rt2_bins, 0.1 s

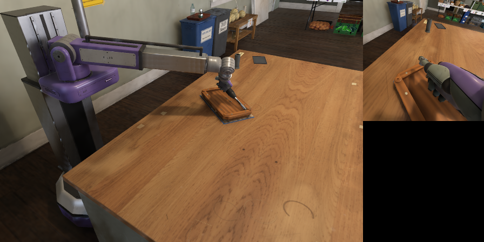R 607 454 66, -43 -15 -89, 8 98 -20, 0, tips 66 95 79, 22 33 67, 5 33 72, -11 30 73, -28 42 76. Base. Camera 1123 -619 698, -47 67 -58, 83 56 -2

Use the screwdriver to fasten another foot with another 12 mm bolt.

0 128 128 129 128 128 128 255 128 128 128 128 128 128 128 128 128 128 128 128 128 128 128 128 128 128
